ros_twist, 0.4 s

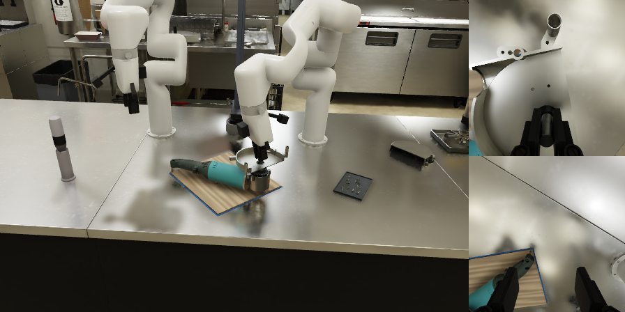R 399 -330 261, 0 0 -100, -86 -50 0, 60. L 484 91 152, -11 19 -98, 87 49 0, 12. Camera 1468 48 674, -88 -3 -48, -5 100 3

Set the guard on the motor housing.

right_twist: {linear: {x: 0.000, y: 0.000, z: 0.000}, angular: {x: 0.00, y: 0.00, z: 0.00}}
right_gripper: {position: 0.060}
left_twist: {linear: {x: 0.000, y: -0.004, z: -0.007}, angular: {x: 0.00, y: 0.00, z: 0.00}}
left_gripper: {position: 0.000}
